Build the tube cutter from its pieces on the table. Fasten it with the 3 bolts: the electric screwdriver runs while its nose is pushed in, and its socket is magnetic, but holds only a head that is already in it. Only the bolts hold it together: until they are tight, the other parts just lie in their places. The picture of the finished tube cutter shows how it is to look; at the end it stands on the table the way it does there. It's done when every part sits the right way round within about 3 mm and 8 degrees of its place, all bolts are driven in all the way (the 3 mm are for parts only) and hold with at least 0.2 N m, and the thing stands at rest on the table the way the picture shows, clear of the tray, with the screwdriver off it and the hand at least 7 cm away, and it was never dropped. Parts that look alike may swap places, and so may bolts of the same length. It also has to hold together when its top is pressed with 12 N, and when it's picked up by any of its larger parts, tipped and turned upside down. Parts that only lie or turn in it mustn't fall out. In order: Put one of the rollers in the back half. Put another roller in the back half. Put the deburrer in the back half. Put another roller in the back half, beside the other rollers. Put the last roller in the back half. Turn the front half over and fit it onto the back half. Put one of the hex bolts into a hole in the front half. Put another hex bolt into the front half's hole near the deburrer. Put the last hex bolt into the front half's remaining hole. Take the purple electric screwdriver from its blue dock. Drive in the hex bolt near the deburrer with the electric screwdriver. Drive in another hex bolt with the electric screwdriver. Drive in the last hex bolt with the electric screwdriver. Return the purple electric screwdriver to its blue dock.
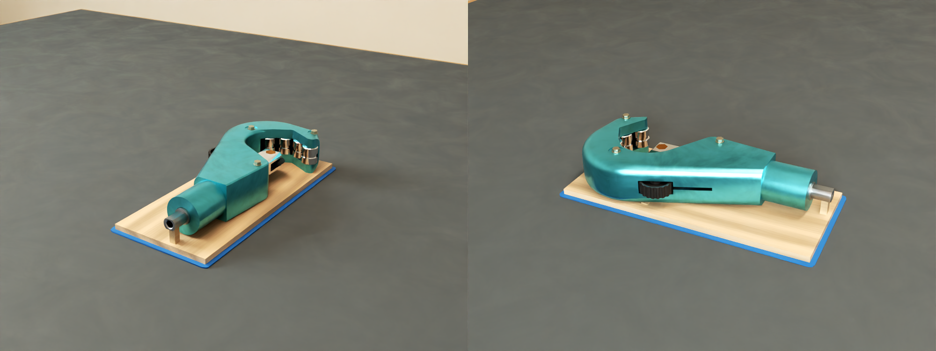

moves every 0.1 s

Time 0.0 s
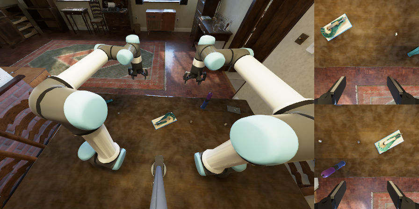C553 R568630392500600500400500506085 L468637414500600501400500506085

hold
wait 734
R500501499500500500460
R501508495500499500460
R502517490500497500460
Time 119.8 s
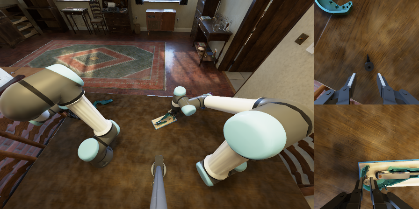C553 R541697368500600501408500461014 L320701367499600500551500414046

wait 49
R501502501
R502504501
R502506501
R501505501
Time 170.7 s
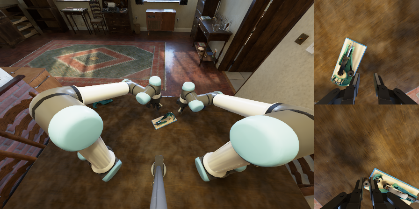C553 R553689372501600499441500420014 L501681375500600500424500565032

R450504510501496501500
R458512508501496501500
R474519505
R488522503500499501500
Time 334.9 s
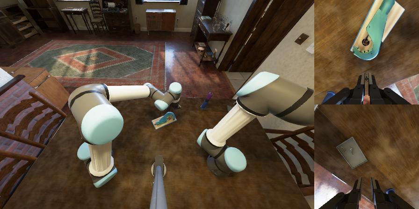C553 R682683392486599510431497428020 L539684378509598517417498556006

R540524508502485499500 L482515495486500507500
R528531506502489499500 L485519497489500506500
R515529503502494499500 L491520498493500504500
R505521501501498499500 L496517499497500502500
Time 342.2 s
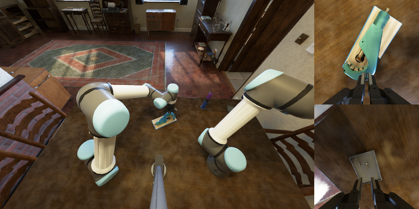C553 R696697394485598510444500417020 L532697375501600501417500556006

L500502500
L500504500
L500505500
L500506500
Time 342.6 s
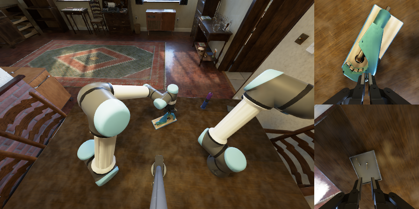C553 R696697394485598510444500417020 L532698375501600501417500556006

L500506500
L500506500
L500505500
L500504500
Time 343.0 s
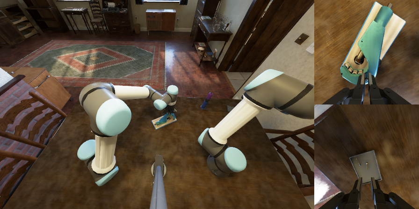C553 R696697394485598510444500417020 L532701375501600501417500556006

hold
hold
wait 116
L500501500500500500514
L500501500500500500508
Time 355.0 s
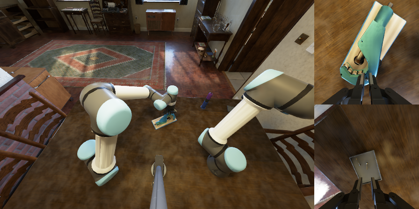C553 R696697394485598510444500417020 L532701375501600501417500556021

hold
hold
R500504500500500500490 L500496500
R499511500 L500490500
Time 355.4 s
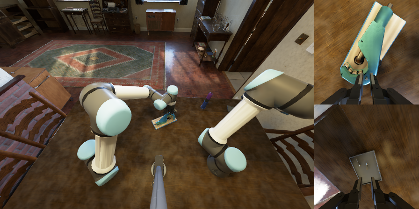C553 R695699394485598510444500417012 L532700375501600501417500556014

R499519499 L500482500
R499525499 L500475500
R499524499 L500474500
R499516500 L500479500
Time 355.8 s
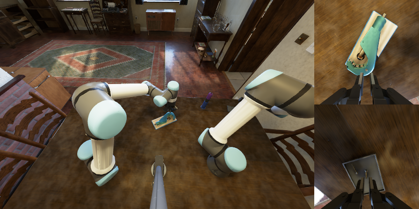C553 R695708394485598510444500417010 L532691375501600501417500556014

R500509500 L500488500
R500505500 L500495501
R500503500
R500502500 L500500500
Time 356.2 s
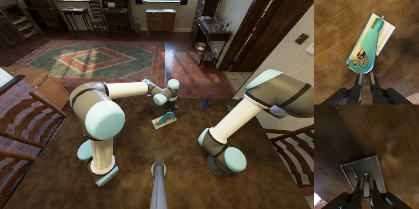C553 R695711394485598510444500417010 L532687375501600501417500556014

R500502500
hold
R500501500500500500495
R500501500500500500495
hold
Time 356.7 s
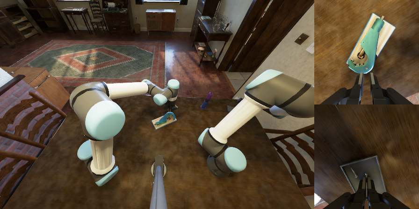C553 R695711394485598510444500417002 L532687375501600501417500556014

hold
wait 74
R499500500 L501500500500500499505
R499491499 L503499500502500499500
R498480498500501500500 L506498501504500498500
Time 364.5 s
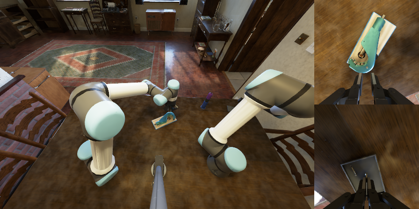C553 R695709394485598510444500417002 L532687375502600502417500556019

R490467492499504500500 L511497502506499497500
R480463484498507500500 L514496503508499496500
R470470475497510501500 L516495502510500494500
R462485468495513502500 L518495501511500493500
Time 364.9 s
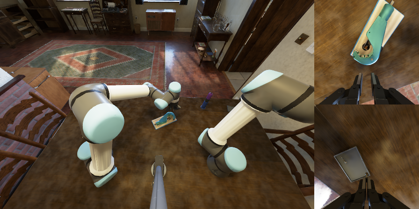C553 R684695385486599508434497425002 L539685376509598516417499555019

R458492465495515501500 L519494502511499493500
R459494465495515501500 L518494503511499494500
R459492464495514501500 L518494504512500494500
R459490465495515501500 L519494504512500493500
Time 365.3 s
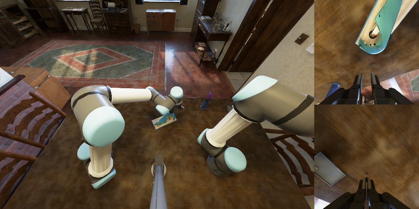C553 R666692370487599505419492442002 L547682378518593532416497554019

R458490467495516501500 L519494503512499493500
R457492470495516501500 L518494503511499493500
R456492477494517501500 L518494503511500493500
R454492484494518500500 L519494503512500493500
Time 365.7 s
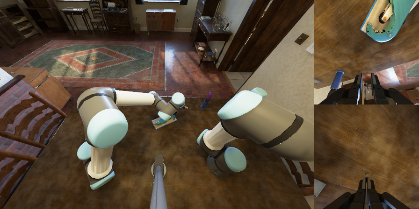C553 R647688358487599502407489466002 L556679380527584548415497553019

R455492492494518500500 L519493503512499493500
R458491501494518501500 L518493503511499493500
R457490511494518500500 L519494502512500493500
R458490521495518500500 L519495502512500494500
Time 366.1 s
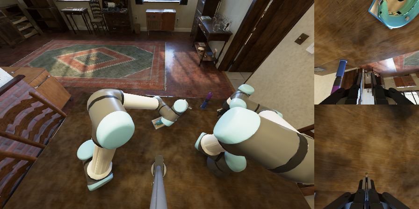C553 R628684360489599497401489493002 L564676381534571561414496552019

R458490530495518500500 L519494502512500493500
R460490536496517500500 L519493502511500493500
R463492540496515500500 L519494503511499493500
R465493542496515500500 L520494504512500493500
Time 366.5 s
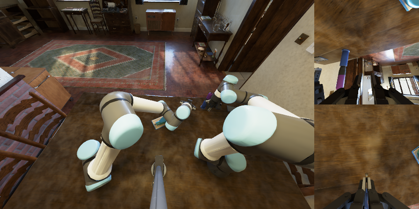C553 R611680375489599492402491519002 L572673382540557572414497550019

R466493543497515500500 L520496506511500494500
R466493543497515500500 L520497508510500494500
R468494542497514499500 L519500511509500494500
R471495539497513499500 L517504515507500496500
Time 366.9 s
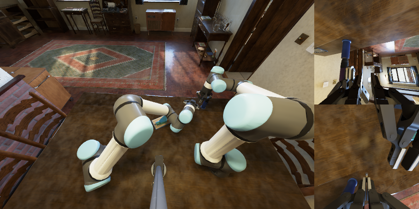C553 R597677393490599489409495540002 L581672386544543579413497550019

R476496532498511500500 L512506514505500498500
R482498522499508500500 L507505511
R489499512 L504503506501500499500
hold
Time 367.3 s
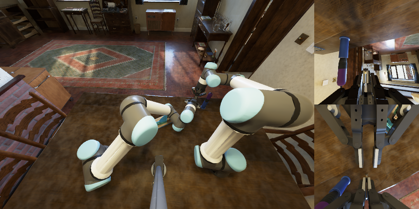C553 R590676401490599488413497549002 L583674390544540580413497549019

hold
hold
hold
L500500500
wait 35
L501501501
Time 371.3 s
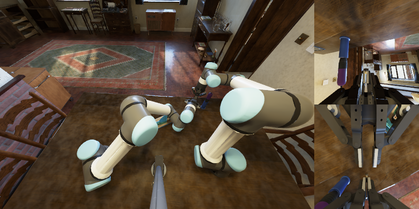C553 R590676401489599488413496549002 L583674390544540580413497549019

L504504505
L506507510
L506507510501500500500
R500500500500501500500 L505505508
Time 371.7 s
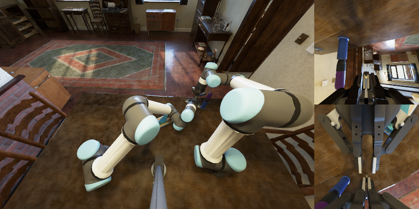C553 R590676401489599488413496549002 L586677393544540581413496549019

L503502504
L501501501500500500481
hold
hold
